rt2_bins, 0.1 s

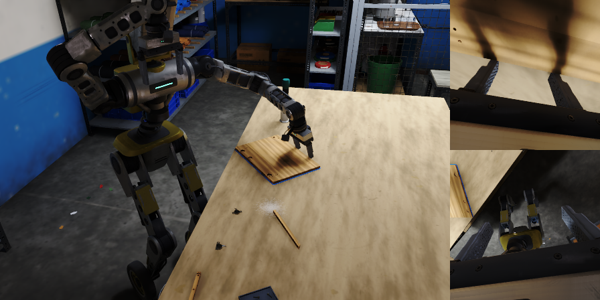R 320 -118 492, 0 0 -100, 0 -100 0, 110. L 404 477 18, 8 27 -96, -97 23 -1, 80. Base. Camera 1302 -690 888, -67 54 -51, 65 76 -4

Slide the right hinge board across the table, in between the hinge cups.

0 128 128 128 128 128 128 0 129 131 131 128 128 128 69 128 128 128
